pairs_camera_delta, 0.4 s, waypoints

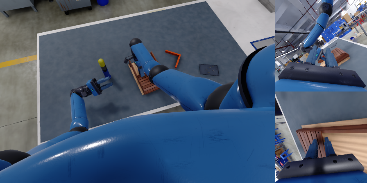R 29 -131 928, 18 72 67, -35 -59 73, 26. L -171 -60 756, 93 -35 -13, 37 80 48, 30. Base. Camera 880, 0 -37 -93

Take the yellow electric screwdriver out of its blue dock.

R: position x=+0 y=-1 z=-2 grip=-1 | L: position x=-1 y=+2 z=-1 rotation rx=+0.5 ry=-1.2 rz=+1.0 grip=+36 | base forward=+0 left=+0 turn_left=+0.0
